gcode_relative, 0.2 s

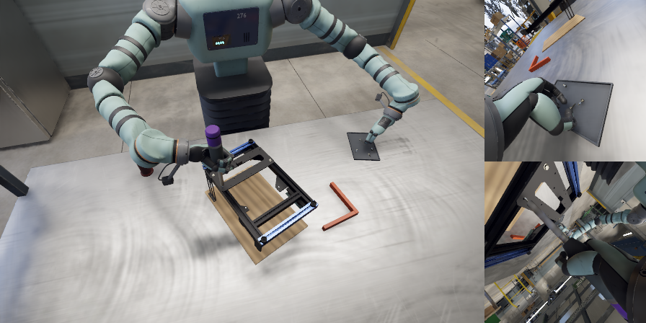R 622 -94 266, 70 70 -18, -72 67 -20, 0, tips 31 55 86, 16 28 62, 5 27 61. L 410 473 18, -11 -9 -99, -62 78 0, 5, tips 15 -27 91, 15 -53 92, 5 -36 63. Base. Camera 993 -133 744, -63 10 -77, 20 98 -4

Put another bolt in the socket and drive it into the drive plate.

T2 G91 G1 X0.0 Y0.0 Z0.0 A0.0 B0.0 C0.0 S5.5
